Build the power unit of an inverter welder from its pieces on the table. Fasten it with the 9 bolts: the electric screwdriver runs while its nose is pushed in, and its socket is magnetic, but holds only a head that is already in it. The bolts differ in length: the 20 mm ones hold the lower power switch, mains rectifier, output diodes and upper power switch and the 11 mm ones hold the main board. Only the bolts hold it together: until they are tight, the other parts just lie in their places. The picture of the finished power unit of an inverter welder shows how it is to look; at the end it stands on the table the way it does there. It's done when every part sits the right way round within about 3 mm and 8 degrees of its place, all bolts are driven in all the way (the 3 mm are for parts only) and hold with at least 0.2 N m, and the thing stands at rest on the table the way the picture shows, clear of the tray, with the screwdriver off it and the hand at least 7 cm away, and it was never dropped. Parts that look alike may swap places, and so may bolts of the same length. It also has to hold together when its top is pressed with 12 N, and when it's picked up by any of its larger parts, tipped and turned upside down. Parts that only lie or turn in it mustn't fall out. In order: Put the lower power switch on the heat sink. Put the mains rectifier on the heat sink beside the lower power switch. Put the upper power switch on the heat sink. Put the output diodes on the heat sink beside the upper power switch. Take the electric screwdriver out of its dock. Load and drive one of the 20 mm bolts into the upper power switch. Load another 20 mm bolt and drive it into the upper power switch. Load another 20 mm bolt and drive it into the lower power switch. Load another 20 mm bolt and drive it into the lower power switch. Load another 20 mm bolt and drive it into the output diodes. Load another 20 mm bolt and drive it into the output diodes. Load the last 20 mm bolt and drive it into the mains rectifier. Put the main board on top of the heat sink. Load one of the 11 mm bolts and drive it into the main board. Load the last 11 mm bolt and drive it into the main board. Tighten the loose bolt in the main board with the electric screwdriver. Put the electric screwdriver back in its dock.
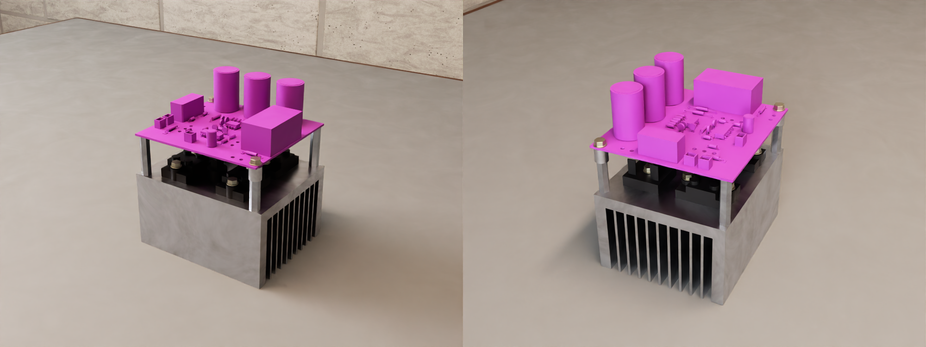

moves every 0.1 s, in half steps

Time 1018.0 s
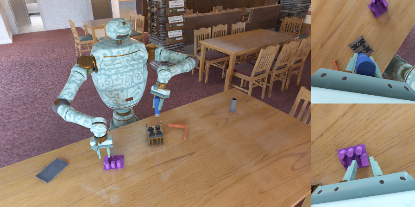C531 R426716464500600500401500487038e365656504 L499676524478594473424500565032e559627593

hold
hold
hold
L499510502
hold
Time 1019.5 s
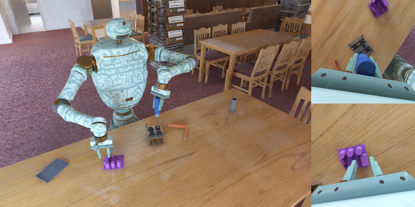C531 R426715464500600500401500487038e365656504 L499677524478594473424500564032e559628593

hold
hold
hold
hold
hold
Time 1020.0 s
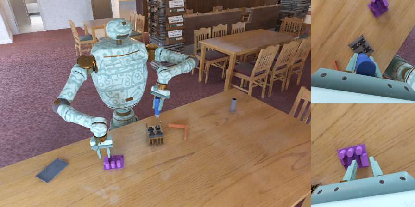C531 R426716464500600500401500487038e365656504 L499677524478594473424500564032e559628593

L499510502
hold
L500510500
hold
L498512499
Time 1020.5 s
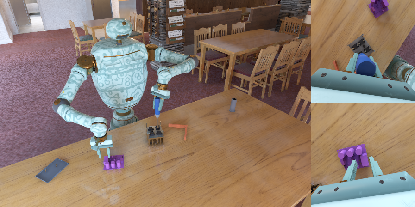C531 R426715464500600500401500487038e365656504 L499677524478594473424500564032e559628593

hold
hold
L500510500
hold
hold
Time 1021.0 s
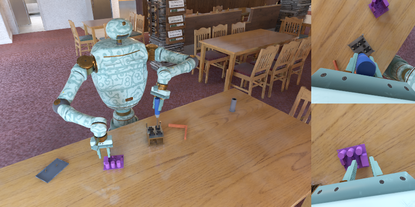C531 R426715464500600500401500487038e365656504 L499677524478594473423500564032e559628593

hold
hold
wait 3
Le500498500
hold
hold
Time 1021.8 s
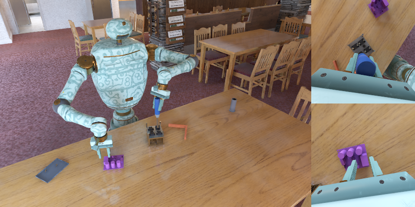C531 R426715464500600500401500487038e365656504 L499677524478594473424500564032e559627593

hold
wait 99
R501504503 L498506499
R498510508 L498498499
R495522516 L498482499
R495534520 L499466502
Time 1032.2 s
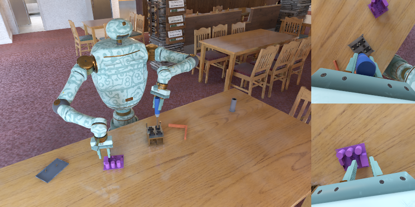C531 R426717465500600500401500487038e364657504 L499676524478594473424500564032e559626592

R499540522 L499454502497500501500
R498540520 L500450504
R496536514 L499458502
R499528506 L500470500
R499520502 L500484500
